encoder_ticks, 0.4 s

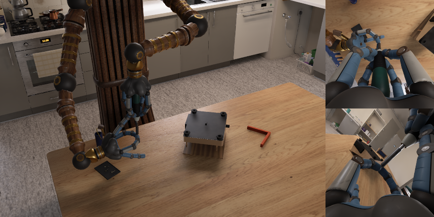R joints 47 40 -75 39 142 -95 -29, 662 -193 939, 1 99 15, 100 -1 0, 0, tips 0 -8 162, 132 0 169, 0 7 163, -130 0 169. L joints 1 77 -86 76 78 -89 21, 664 -190 1073, -3 -4 -100, -60 80 -1, 25, tips 0 22 178, 23 -1 178, 0 -23 178, -22 0 178. Torso joints 489. Base. Camera 1850 -609 1832, -78 36 -51, 44 90 -4
2582,2500,1190,2497,3666,963,1713,0,0,-8,162,132,0,169,0,7,163,-130,0,169,2063,2921,1067,2916,2936,1038,2291,25,0,22,178,23,-1,178,0,-23,178,-22,0,178,489,0,0,2048

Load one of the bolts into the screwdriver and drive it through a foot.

2594,2499,1186,2517,3663,971,1724,0,0,3,152,127,0,171,1,-5,154,-126,0,172,2076,2920,1062,2967,2902,1042,2506,11,1,1,165,-11,-5,155,0,14,152,13,-1,154,485,0,0,2048
